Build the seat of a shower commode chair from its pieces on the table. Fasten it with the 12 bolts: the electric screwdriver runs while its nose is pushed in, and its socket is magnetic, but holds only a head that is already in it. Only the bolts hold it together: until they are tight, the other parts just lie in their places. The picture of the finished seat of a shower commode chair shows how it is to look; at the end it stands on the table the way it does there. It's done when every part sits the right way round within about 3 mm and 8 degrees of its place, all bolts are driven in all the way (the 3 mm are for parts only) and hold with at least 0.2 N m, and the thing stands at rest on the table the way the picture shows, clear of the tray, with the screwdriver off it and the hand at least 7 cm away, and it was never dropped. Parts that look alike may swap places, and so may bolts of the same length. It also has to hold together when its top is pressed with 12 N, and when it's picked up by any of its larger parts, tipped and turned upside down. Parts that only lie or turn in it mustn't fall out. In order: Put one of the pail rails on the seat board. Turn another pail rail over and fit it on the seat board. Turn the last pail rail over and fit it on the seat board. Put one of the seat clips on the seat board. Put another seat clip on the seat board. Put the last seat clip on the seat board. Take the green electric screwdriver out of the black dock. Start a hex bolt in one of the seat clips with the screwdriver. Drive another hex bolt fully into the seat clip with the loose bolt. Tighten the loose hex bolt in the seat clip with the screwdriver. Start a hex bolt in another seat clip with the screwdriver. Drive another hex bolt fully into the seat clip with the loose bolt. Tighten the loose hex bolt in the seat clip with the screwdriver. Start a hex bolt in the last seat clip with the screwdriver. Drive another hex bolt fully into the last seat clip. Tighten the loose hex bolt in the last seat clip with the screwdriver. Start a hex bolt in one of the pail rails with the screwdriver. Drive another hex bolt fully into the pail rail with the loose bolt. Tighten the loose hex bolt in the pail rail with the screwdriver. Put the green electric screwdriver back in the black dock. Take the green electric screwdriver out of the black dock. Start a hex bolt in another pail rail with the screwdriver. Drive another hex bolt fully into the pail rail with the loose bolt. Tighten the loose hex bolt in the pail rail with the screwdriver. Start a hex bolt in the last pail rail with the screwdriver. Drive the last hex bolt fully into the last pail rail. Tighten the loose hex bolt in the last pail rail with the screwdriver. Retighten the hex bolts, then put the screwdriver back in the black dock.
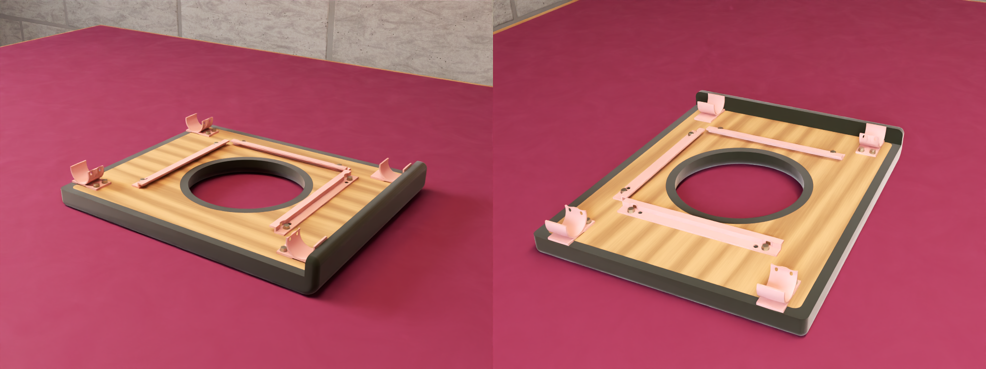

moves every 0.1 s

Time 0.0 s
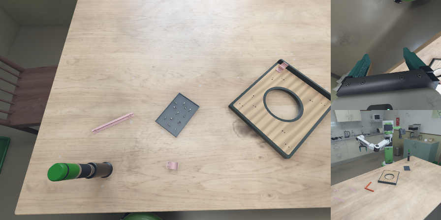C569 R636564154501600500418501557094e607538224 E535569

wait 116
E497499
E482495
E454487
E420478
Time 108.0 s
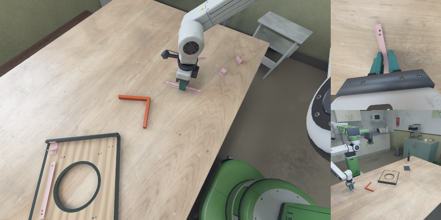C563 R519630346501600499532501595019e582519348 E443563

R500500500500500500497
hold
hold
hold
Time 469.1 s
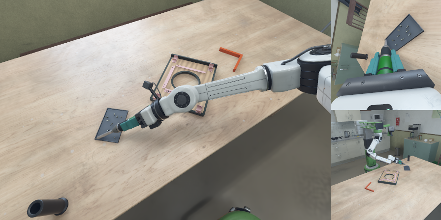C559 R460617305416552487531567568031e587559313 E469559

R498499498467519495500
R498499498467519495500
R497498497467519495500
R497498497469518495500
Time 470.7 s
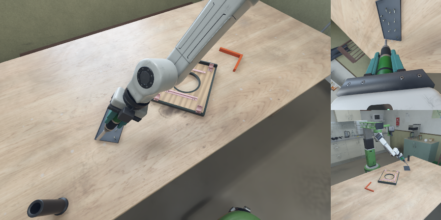C559 R453604301440580489580558487031e544498323 E469559

R488490497502500490500
R492493496501500494500
R491492491499499496500
R492494494500499495500e487497495
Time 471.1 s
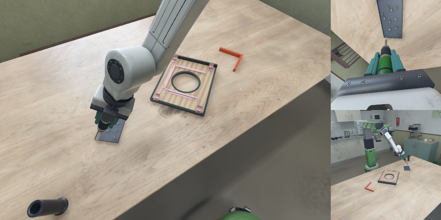C559 R448601299450586490587548488031e530486316 E469559

R494497503502501494500e488501497
R495499509504502492500
R494497506504501493500
R493495499502500494500
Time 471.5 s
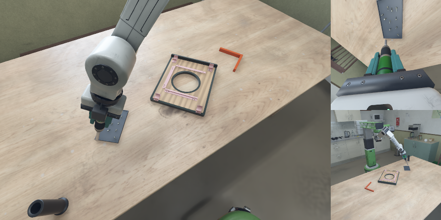C559 R446600299458591493591541489031e525485314 E469559

R493494498501500494500e490498495
R493495498501500495500
R493495498501500495500
R492494498501500494500e489500495
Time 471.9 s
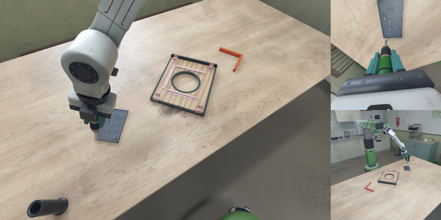C559 R443598298466594494594533489031e520484311 E469559

R481493496502500486500e473508492
R468491493504500477500e453520485
R467491490504500478500e451524483
R478494493503500484500e465522487
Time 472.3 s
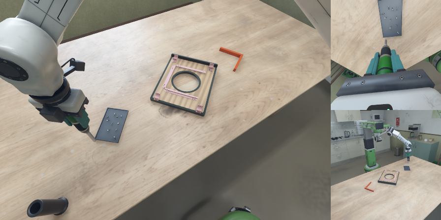C559 R432595296493600498599507490031e505490306 E469559

R489496497502500492500
hold
hold
hold
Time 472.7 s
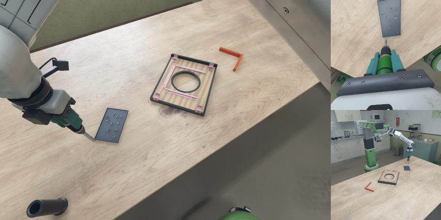C559 R429594295500600500600500490031e500493304 E469559

hold
hold
hold
hold
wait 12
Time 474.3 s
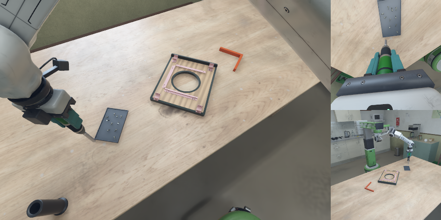C559 R429594295500600500600500490031e500493304 E469559

hold
hold
hold
hold
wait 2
